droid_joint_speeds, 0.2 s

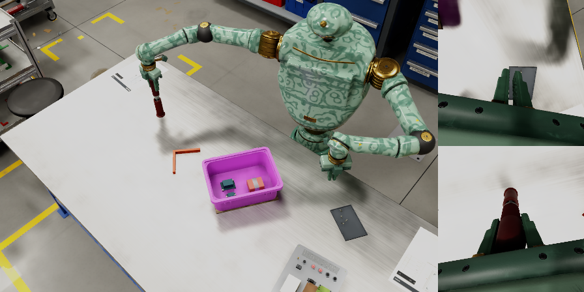R joints 119 91 -119 52 125 -101 7, 295 -757 197, 0 0 -100, 26 97 0, 34. L joints 78 46 -79 115 115 -114 136, 430 189 170, 0 0 -100, -50 87 0, 8. Torso joints 323. Base. Camera 1448 302 1521, -55 -34 -76, -47 88 -6

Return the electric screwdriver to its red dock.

[-0.12, -0.04, -0.10, -0.05, 0.06, 0.22, -0.13, 0.80, 0.00, 0.00, 0.00, 0.00, 0.00, 0.00, 0.00, 0.92, 0.000, 0.000, 0.000, 0.00]
